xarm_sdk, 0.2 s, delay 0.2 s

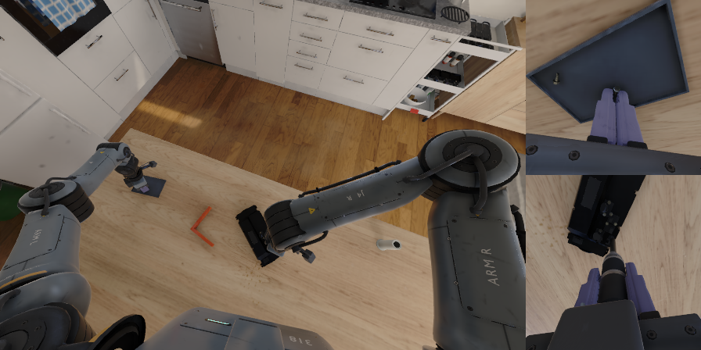R 247 -38 215, -1 -1 -100, 97 -25 -1, 30. L 376 643 18, -21 18 -96, -65 -76 0, 5. Base. Head 10 68. Camera 216 10 860, 37 7 -93, 18 -98 0
right.set_servo_cartesian([247.3, -37.6, 215.4, -179.4, 0.6, 75.7])
right.set_gripper_position(274)
left.set_servo_cartesian([375.8, 643.0, 18.4, 179.8, 16.1, -40.8])
left.set_gripper_position(46)
base.move(0.0, 0.0, 0.0)
head.move(10.1, 67.9)

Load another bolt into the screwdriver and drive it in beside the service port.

right.set_servo_cartesian([247.2, -37.9, 216.2, -179.4, 0.7, 75.7])
right.set_gripper_position(10)
left.set_servo_cartesian([375.6, 642.5, 17.4, 179.9, 16.1, -40.8])
left.set_gripper_position(27)
base.move(0.0, -0.1, 0.0)
head.move(10.3, 67.9)
